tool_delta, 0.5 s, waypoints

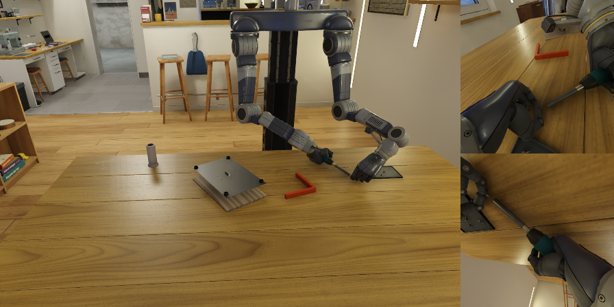R 439 631 1284, 79 0 61, -2 100 3, 0, tips 35 63 103, 20 37 69, 5 36 69, -9 31 65, -21 29 64. L 501 682 1124, -28 91 29, 72 1 69, 0, tips 18 -39 106, 19 -51 108, 6 -44 64, -10 -42 57, -22 -42 52. Base. Camera 677, -1 44 90, 100 2 0

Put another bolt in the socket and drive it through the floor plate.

R503504500499500500500t499502499i500507488m500506486r499511485l499511481 L499501501500500501500t500496498i500504498m500500501r500500501l501501501 B500501500
